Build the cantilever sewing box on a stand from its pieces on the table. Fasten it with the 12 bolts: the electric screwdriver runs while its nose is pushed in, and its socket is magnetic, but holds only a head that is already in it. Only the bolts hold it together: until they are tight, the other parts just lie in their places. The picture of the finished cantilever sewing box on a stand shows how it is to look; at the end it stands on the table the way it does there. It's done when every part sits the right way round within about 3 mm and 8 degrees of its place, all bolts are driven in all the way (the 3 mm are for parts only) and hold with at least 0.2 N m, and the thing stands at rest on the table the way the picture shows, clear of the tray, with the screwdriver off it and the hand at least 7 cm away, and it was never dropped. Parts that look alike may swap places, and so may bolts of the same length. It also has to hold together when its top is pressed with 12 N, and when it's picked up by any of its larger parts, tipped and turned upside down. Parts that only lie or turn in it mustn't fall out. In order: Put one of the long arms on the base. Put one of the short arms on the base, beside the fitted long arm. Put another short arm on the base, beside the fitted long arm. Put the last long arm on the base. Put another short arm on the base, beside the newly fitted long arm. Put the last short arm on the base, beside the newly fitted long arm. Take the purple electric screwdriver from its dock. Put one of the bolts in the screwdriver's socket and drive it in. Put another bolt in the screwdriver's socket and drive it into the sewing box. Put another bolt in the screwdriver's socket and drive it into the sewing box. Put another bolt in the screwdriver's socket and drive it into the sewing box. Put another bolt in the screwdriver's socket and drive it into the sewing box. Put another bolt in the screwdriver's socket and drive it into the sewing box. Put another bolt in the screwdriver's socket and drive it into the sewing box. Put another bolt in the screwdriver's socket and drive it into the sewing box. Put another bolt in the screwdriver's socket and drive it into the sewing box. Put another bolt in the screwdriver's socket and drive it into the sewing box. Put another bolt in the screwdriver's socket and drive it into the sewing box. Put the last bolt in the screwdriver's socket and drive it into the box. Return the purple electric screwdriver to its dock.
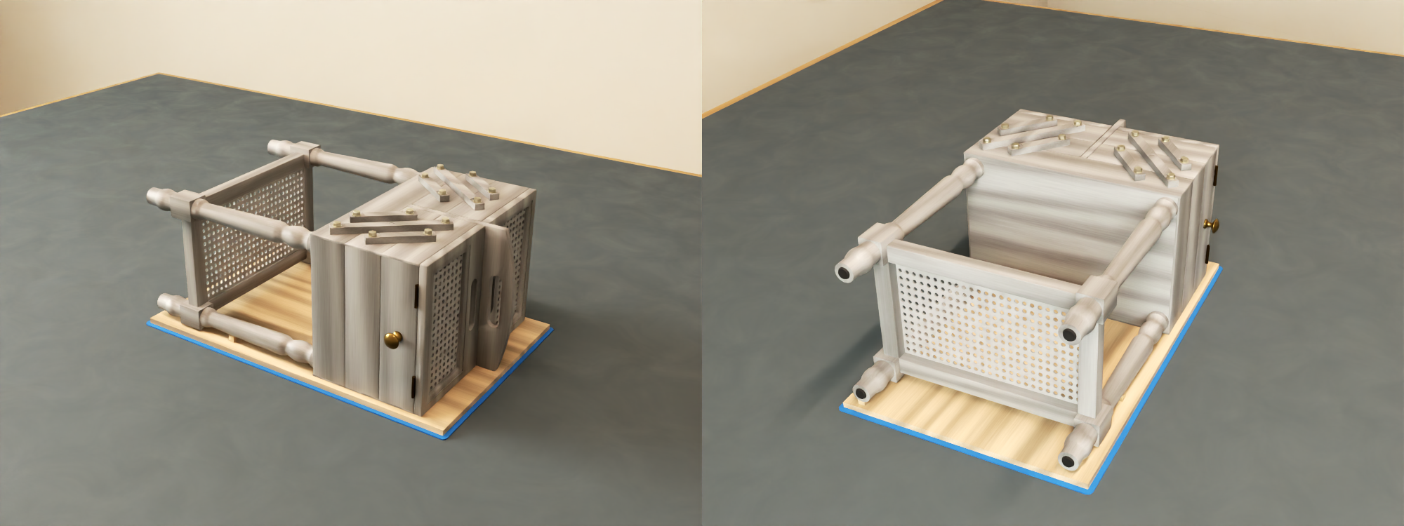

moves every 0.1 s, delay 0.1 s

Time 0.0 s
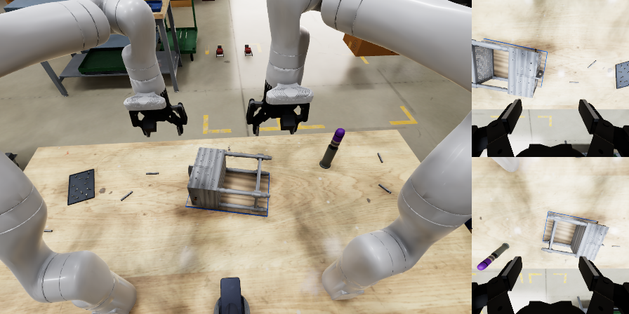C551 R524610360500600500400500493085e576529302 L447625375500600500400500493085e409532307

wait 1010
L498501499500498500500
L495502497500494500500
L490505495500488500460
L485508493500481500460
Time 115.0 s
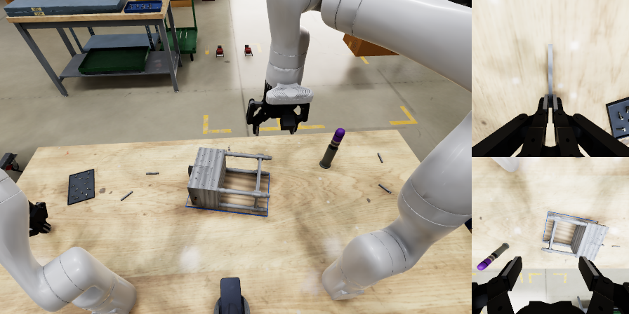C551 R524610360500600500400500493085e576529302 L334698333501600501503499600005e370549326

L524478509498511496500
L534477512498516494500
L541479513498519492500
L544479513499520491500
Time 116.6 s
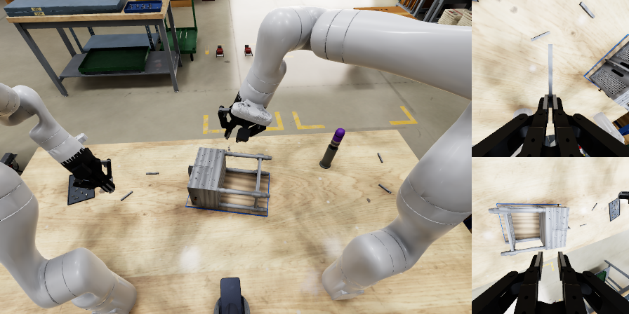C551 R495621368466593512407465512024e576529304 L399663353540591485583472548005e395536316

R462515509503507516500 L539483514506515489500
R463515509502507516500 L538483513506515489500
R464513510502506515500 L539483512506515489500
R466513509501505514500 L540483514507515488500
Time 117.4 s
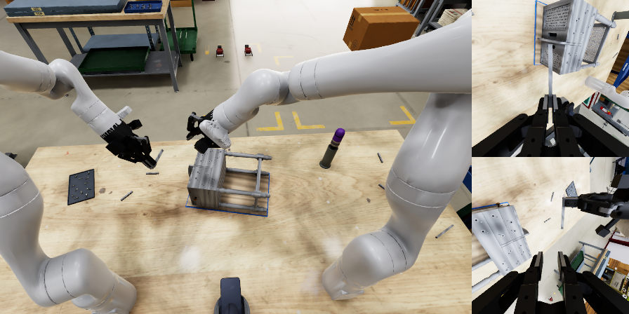C551 R466633376437573525431432525024e572532318 L434648365558578477580440498005e396538321

R497501501 L535485511508512489500
L526489509506509492500
L517492506503505494500
L509495502502503497500
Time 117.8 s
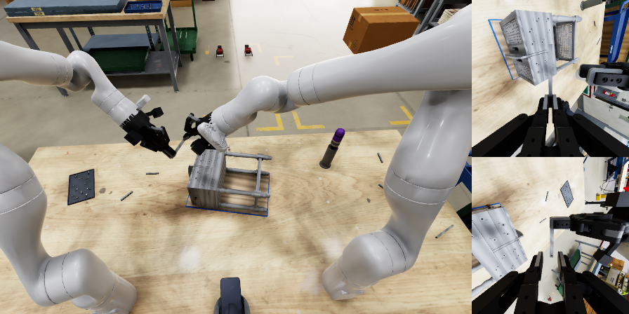C551 R464633376434570526434429525024e572533321 L449641370565572474568430478005e396540325

L503498501501501498500
hold
hold
hold
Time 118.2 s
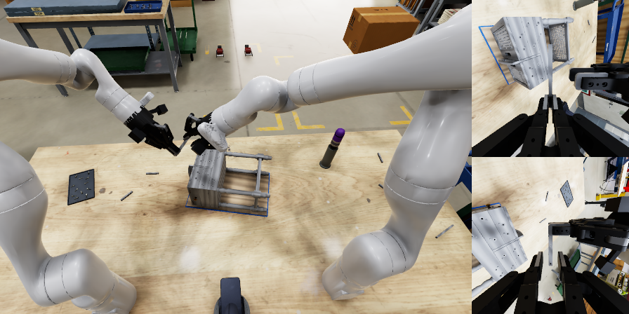C551 R464633376434570526434429525024e572533321 L451640371566570474565429475005e396540326

hold
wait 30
R499501500
R498503501500500500492
R496505502
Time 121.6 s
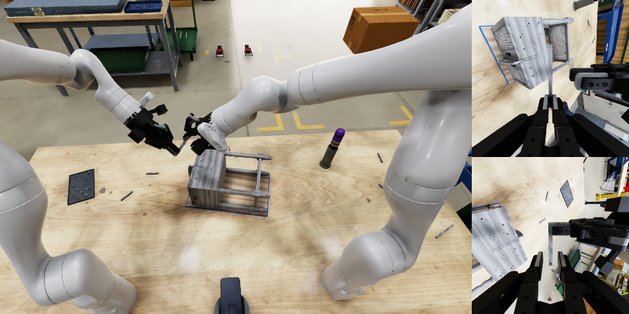C551 R464633376434570526434429525024e572533321 L451640371566570474565429475005e396540326

R494506503500500501500
R492506504
R492507504500500501500
R492506503
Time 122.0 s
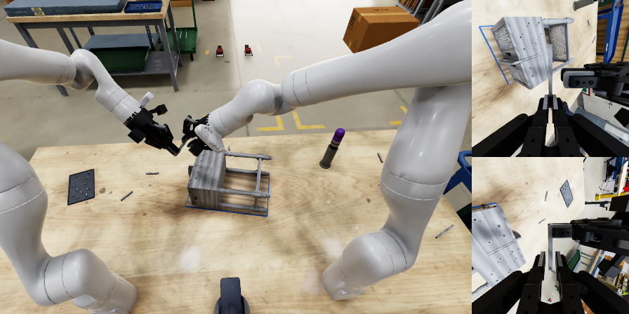C551 R461636378433570526435428525016e570534325 L451640371566570474565429475005e396540326

R494505502
R496504502
hold
R499501500
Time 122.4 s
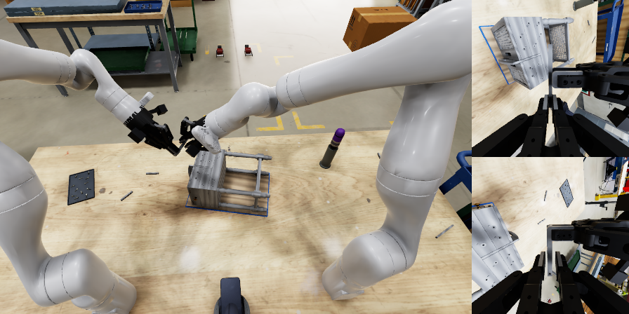C551 R459638379433570525435428525016e568536328 L451640371566570474565429475005e396540326

R499501500
hold
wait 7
R500500500500500500484
hold
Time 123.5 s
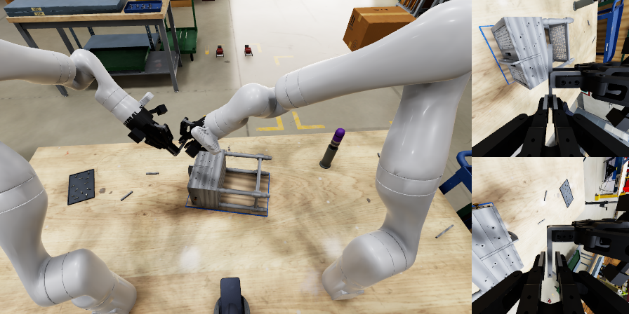C551 R459638379433570526435428525016e568536329 L451640371566570474565429475005e396540326

hold
hold
hold
hold
hold
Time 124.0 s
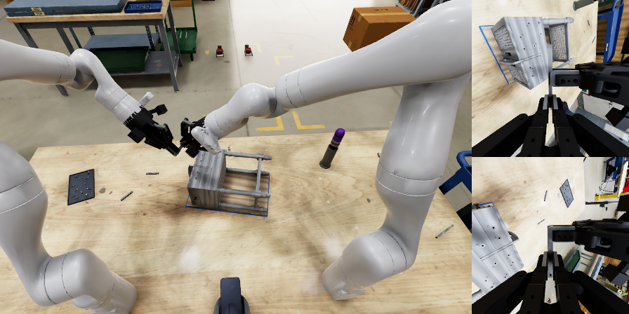C551 R459639378433570525435428525007e568536329 L451640371566570474565429475005e396540326

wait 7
R500500500500500501500
hold
hold
hold
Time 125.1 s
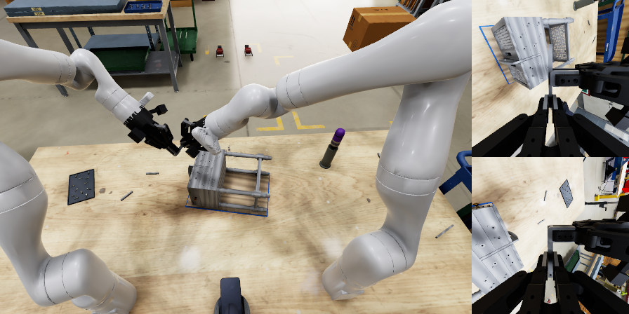C551 R459639378432569525435428525007e568536329 L451640371566570474566429475005e396540326

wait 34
L500500500500500500514
L500500500500500500510
hold
hold
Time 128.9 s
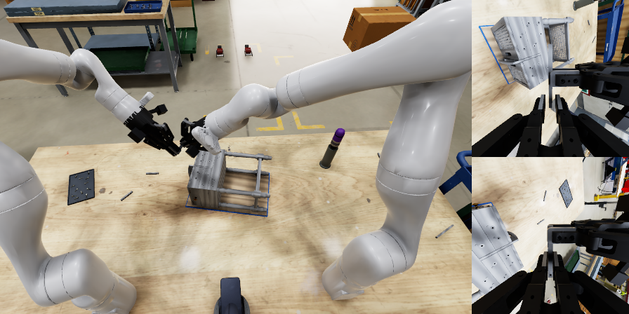C551 R459638379432569526436428525007e568536329 L451640371566570474565429475021e396540326

L499499500
L498497500
L494493502
L490490504
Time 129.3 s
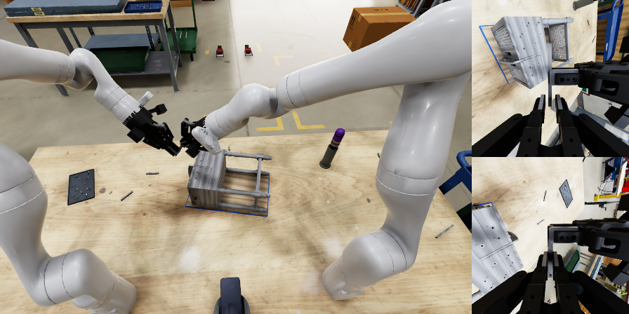C551 R459639378432569525436428525007e568536329 L451639371566570474565429475016e396540326

R501499500 L487490507501501501500
R503498500499500499500 L485492509502503502500
R505500501497502497500 L481500510505507503508
R506503503495504495500 L477512512507511504500
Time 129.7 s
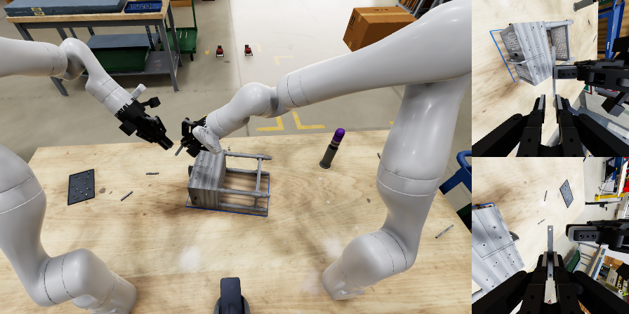C551 R460638379433570525435429526007e569536329 L445635374564572474566431471016e395540325

R508506505492506493500 L478521513508514505500
R509507507490508491500 L480526513509515505500
R510510507490509489500e473501489 L483527512509515505500
R511512508490509488500 L482527513508514506500
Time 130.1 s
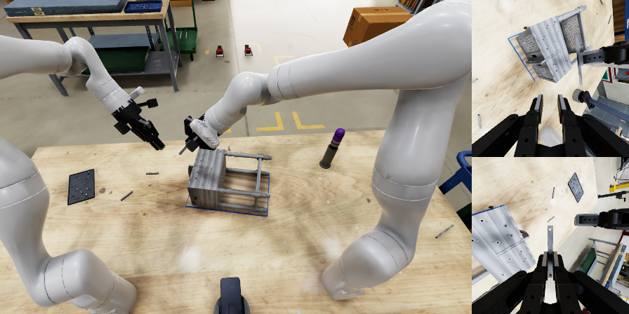C551 R463641381443579521431440541007e562535324 L435644380554579472562440450024e393544331

R511514509489510487500 L482526513508514506500
R512516510489511487500e470510506 L482525513508515506500
R512518511489513485500 L481526514508516506500
R515521513488515484500 L480528515507518506500
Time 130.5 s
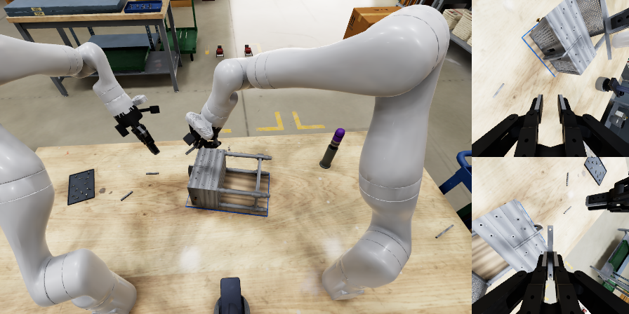C551 R468647385461591515430460559007e551537324 L428655385541586471553451431024e392548338

R515522513488515482500 L478532515507520507500
R514524513489515482500 L478534517507522508500
R511525511491514483500 L477536519507523508500
R509524509494512486500 L476538519506524508500
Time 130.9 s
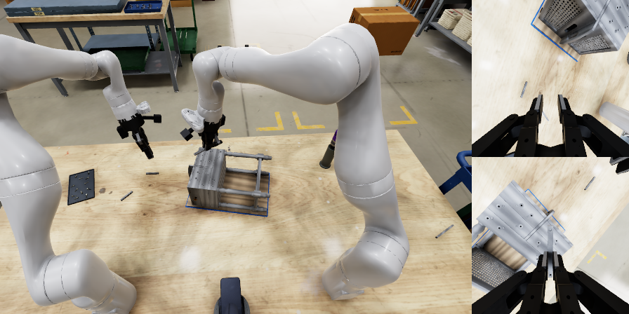C551 R474656390487599505439488578007e535546331 L418669393524592470534463413024e393555347

R506520506496508491500 L476538516505522508500
R503515503498504495500 L480535515503519507500
R502511502 L484531513502515506500
R500507500 L490526509502510504500
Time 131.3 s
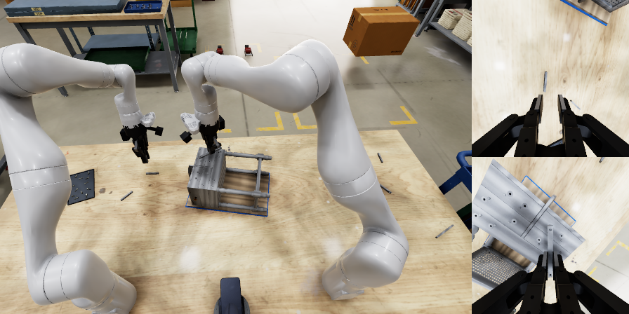C551 R476663393500600500447500585007e526555337 L409684400506595470509470405024e394563356

R500503500 L495519506502506502500
L498513502
L500507501
hold
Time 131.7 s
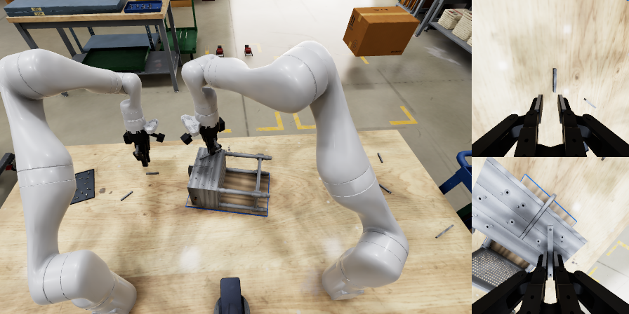C551 R476665393500600500447499585007e525555338 L407692402501596472502472404024e395568361

hold
L500500500
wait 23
R501502501
R501503501500500499500
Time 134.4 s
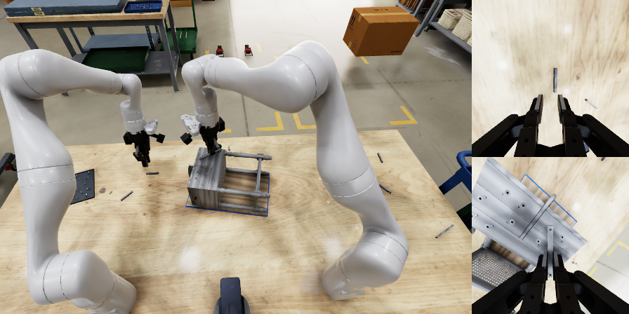C551 R476665393500600500447499585007e525555338 L407692402501596472502472404024e395568361

R501505500
R500505500501500499500
R500505500
R500505500
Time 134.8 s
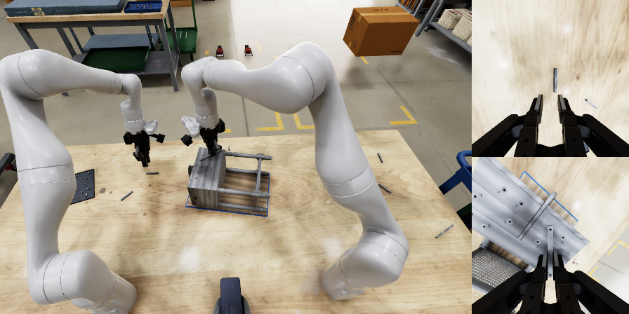C551 R477667393501600501447500585007e524556338 L407692402501596472502472404024e395568361

R500504501
R500504501
R500504501
hold
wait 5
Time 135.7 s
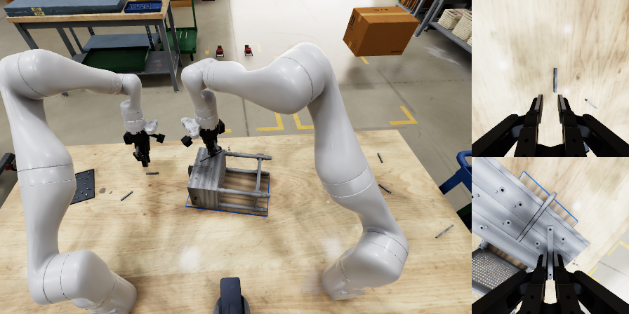C551 R476667393501600501447500585007e524556338 L407692402501596472502472404024e395568361

hold
hold
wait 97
R500504501500500500514
R500504501500500500509 L501500499501500500500
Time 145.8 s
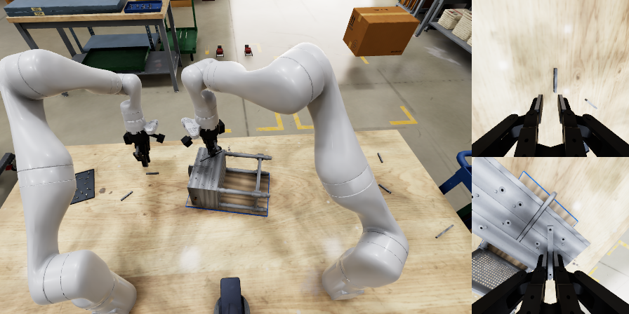C551 R476668393501600501447500585007e524556338 L407692402501596472502472404024e395568361

L501501498503500500500
L503504496506500500500
R501502499 L505507494509500501500
L507509491512500501500
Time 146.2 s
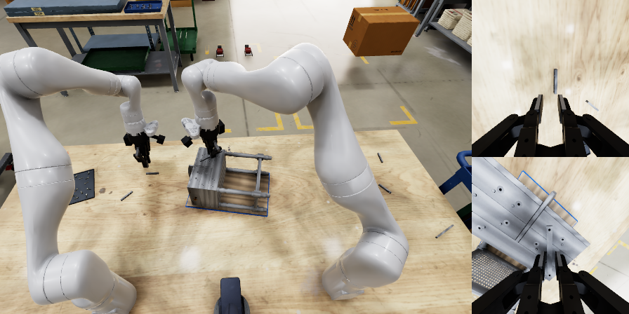C551 R476668393500600501447499585016e524557339 L407693401501597476502476403024e395566359

L508511490514500500491e496480480
R500500500 L507511491513500500500
R500496500 L506509493510500500500
R500490500 L504507495506500500500
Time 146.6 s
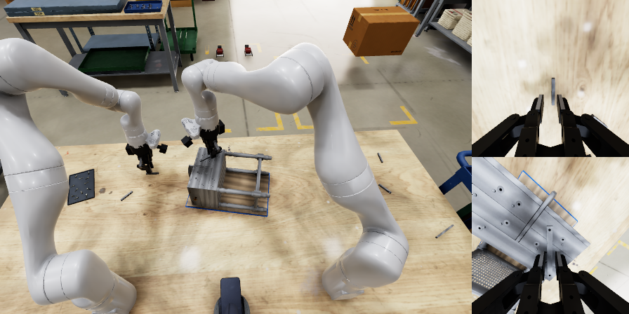C551 R476668393500600501447499585016e524556338 L410698397500600493503493400014e396559352

R499483500 L500508497
R499480500 L500506499501500500500
R500481499 L500504500
R500483499 L500502500
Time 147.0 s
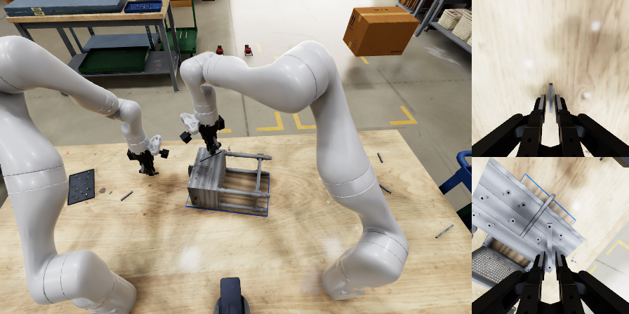C551 R476662393501600501447500585016e525555337 L411701396500600499503499400015e397558351

R501487499 L500502500
R501495499
R500498500
hold
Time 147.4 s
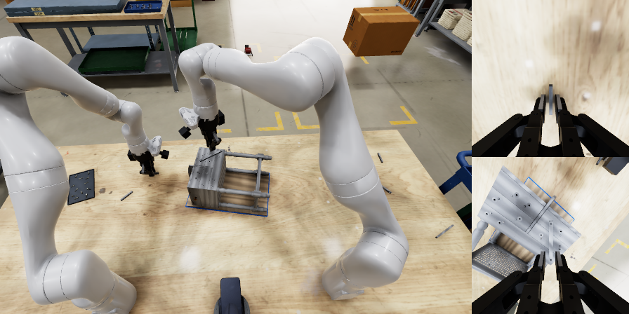C551 R476657392501600501447500585016e527553336 L411702396500600499503499400015e397558352

L500500500500500500485
hold
hold
hold
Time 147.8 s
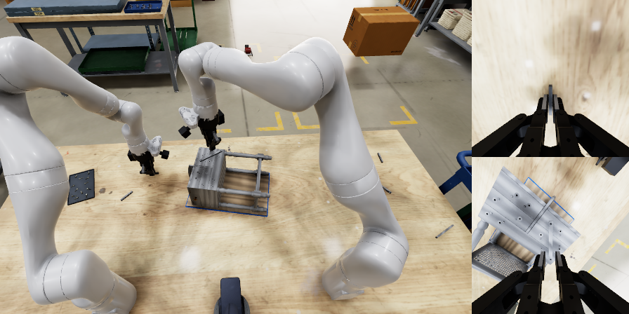C551 R476657393501600501447500585016e527553336 L411702396500600499503499400005e397558352

hold
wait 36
R500499499501502501500 L500498500
R498498498501504503500e502495492 L500495500
R495494496502507506540 L501490500500499499500
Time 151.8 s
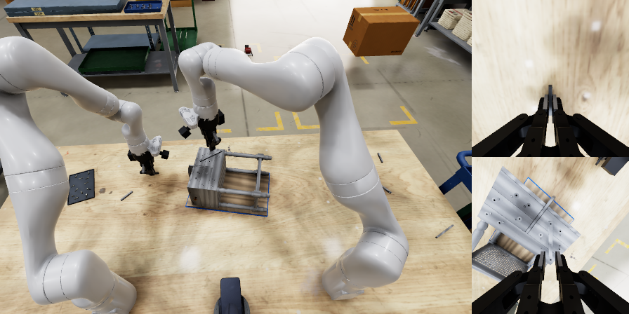C551 R476657392500600501448499585016e527553336 L411702396500600499503499400004e397558352

R493489493502512511540 L502485499500498499500
R491484489503517515540 L506478498499495497500
R490482487503522519533 L513472496497491494500
R489480484502523522500 L519468494495487492500
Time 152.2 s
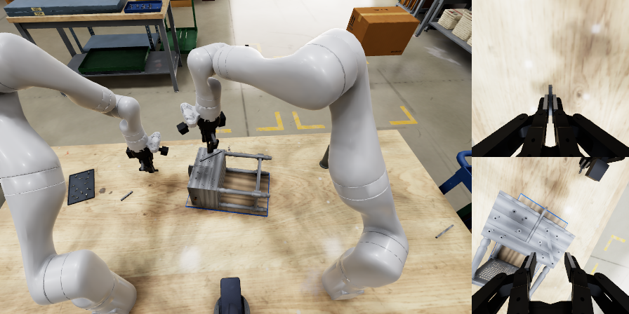C551 R474653390486599506463490593056e533546329 L412695395502600499506499400004e396555348

R489478484500523523500 L524465492493482490500
R488478483498523524500 L527465490491479488500
R488479484497522524500 L529464491490479487500
R490479485496520523500 L530464491489479487500
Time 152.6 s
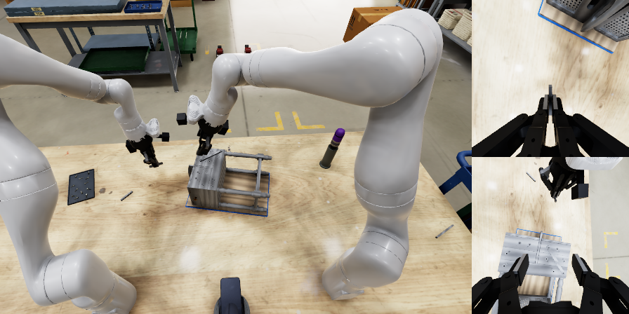C551 R468644383459590515501484599068e547537318 L422681392516598492529488405004e393550341

R491480486496517521500e533490490 L530464490488478487500
R492483488496515519500 L530465488487478488500
R493488491496511514500e522496500 L530464487485479488500
R495492494497506509500 L530461487483479488500
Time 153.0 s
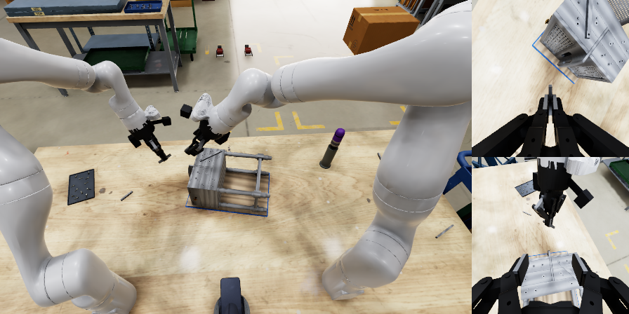C551 R464636377439575524530494595068e560532313 L434666387536592485553467422004e392547336

R498496497498503505500 L530460488482479489500
L531461488481480489500
L528466489482483490500
L523471491485486492500
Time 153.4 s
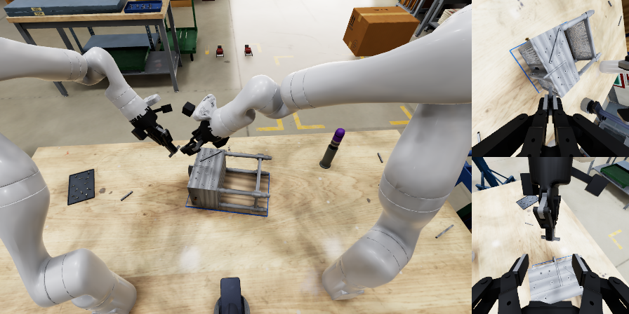C551 R463634376434571526537500593068e564532313 L447649382555580478566442452004e392545332

L515479493489490494500
L509486495492494496500
L504493498495497497500
hold
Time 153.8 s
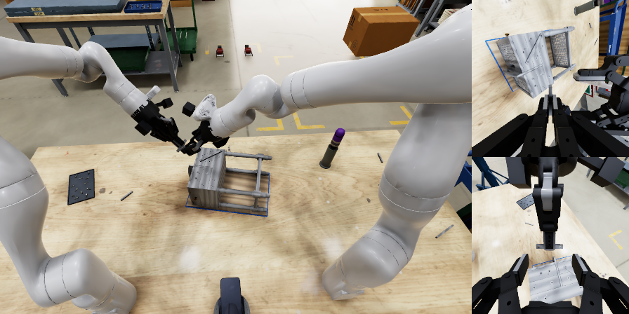C551 R463634376434571526536500593068e564532313 L454640378565571474566430473004e392544331

hold
hold
hold
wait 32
R498501501
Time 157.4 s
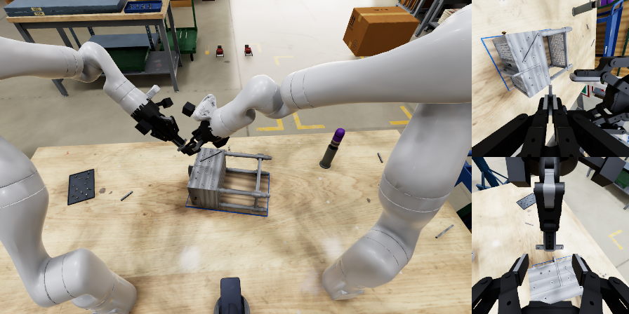C551 R463634376434571526536500593068e564532313 L455639378566570474565429475004e391544331

R496503502500500500494
R494505502500500499500
R492505502
R491506503499500499500
